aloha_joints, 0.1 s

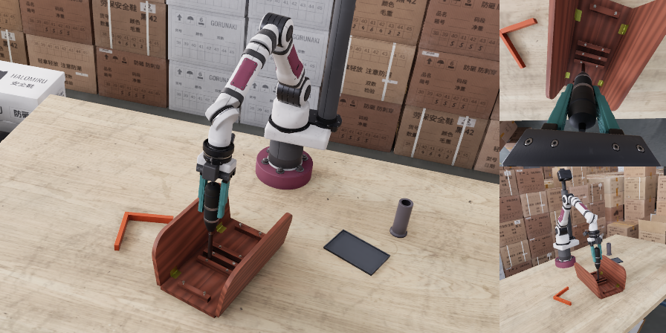R joints 11 30 86 -18 67 -21, 464 -91 199, 13 -2 -99, 14 99 -1, 37. Camera 1606 226 1195, -79 -16 -59, -25 97 7
[0.193, 0.525, 1.494, -0.319, 1.164, -0.373, 0.47]

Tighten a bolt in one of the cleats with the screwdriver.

[0.142, 0.532, 1.481, -0.327, 1.169, -0.322, 0.34]
